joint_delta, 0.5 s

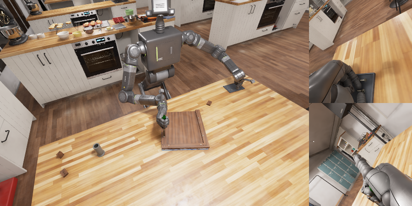R joints 20 27 -34 108 128 59 -17, 577 -221 214, 95 30 4, 30 -95 5, 0, tips 66 95 80, 22 40 71, 5 38 70, -11 36 69, -28 41 73. L joints 22 59 -31 87 29 -106 125, 358 563 -1, -3 5 -100, 41 -91 -6, 1, tips 18 -35 106, 18 -59 108, 6 -44 74, -10 -40 66, -21 -39 60. Torso joints 283. Base. Camera 1011 -471 850, -68 25 -69, 41 91 -7

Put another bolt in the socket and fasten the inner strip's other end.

R501500500502504502495500t498501500i500502496m500502496r499501496l500501499 L498499499497499503500499t500494497i501506497m500500495r500500495l501499495 B500500500
